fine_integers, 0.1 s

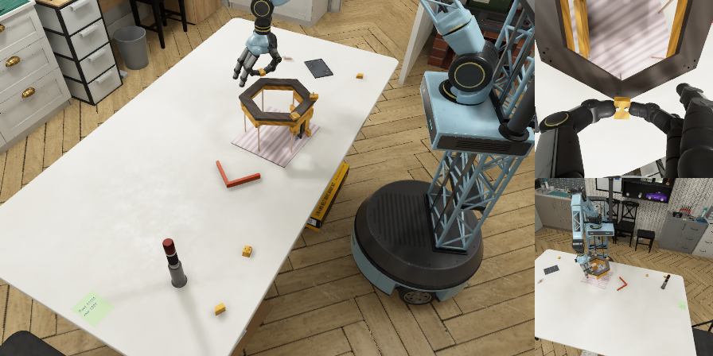R 792 -110 218, 4 4 -100, 83 56 5, 16, tips 0 -24 158, 30 95 176, 0 16 160, -30 95 176. Base. Camera 581 1306 1154, 9 -67 -73, -99 -13 0
79156,-10996,21834,14671,27597,772,1644,0,-2385,15755,3035,9475,17627,0,1589,15998,-3034,9520,17641,0,0,0

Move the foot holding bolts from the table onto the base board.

79255,-10967,20818,14637,27809,921,195,0,-2030,15609,3034,9503,17636,0,1052,15694,-3034,9527,17638,-1,-7,0
